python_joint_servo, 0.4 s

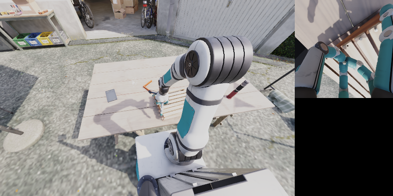R joints 3 12 135 0 33 81, 424 -18 870, -1 0 -100, 11 -99 0, 0, tips 0 -8 132, 97 -32 141, 5 7 132, -5 5 132, -97 -32 140. Torso joints 637. Base. Head -11 55. Camera 13 173 1573, 57 -11 -82, -18 -98 0
arm.servo_j([0.052, 0.213, 2.354, 0.006, 0.577, 1.406])
arm.gripper.move(0.000)
arm.move_thumb(0.000, -0.008, 0.132)
arm.move_index(0.097, -0.032, 0.141)
arm.move_middle(0.005, 0.007, 0.132)
arm.move_ring(-0.005, 0.005, 0.132)
arm.move_little(-0.097, -0.032, 0.140)
torso.move(0.637)
base.move(0.000, 0.000, 0.000)
head.move(-0.185, 0.954)

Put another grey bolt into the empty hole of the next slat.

arm.servo_j([0.055, 0.215, 2.358, -0.003, 0.572, 1.411])
arm.move_thumb(0.000, -0.007, 0.131)
arm.move_middle(0.004, 0.004, 0.130)
arm.move_ring(-0.004, 0.006, 0.131)
arm.move_little(-0.098, -0.032, 0.140)
